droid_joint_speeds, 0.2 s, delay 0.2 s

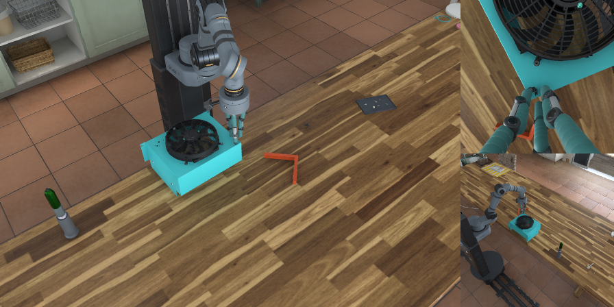R joints 15 4 22 95 -21 75 -148, 555 -160 165, 0 0 -100, -95 -32 0, 19. Torso joints 662. Base. Camera 1433 -791 1205, -57 39 -72, 60 80 -4

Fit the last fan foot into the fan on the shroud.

[0.00, 0.00, 0.01, -0.01, 0.00, 0.00, 0.00, 1.00, 0.000, 0.000, 0.000, 0.00]
